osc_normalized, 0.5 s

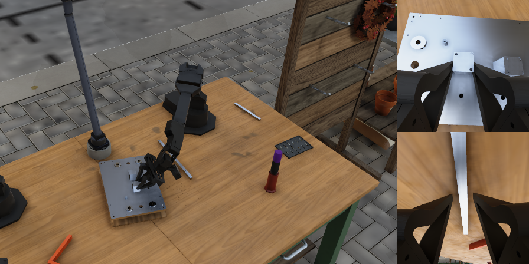R 418 -635 778, 11 23 -97, -92 38 -1, 31. L 321 -15 832, -24 -59 -77, -93 38 0, 26. Camera 1455 -764 2194, -58 52 -63, 63 77 7

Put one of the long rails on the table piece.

[0.000, 0.002, -0.003, 0.000, 0.000, 0.000, 0.96, -0.003, 0.002, -0.027, -0.004, 0.001, 0.002, 0.52]
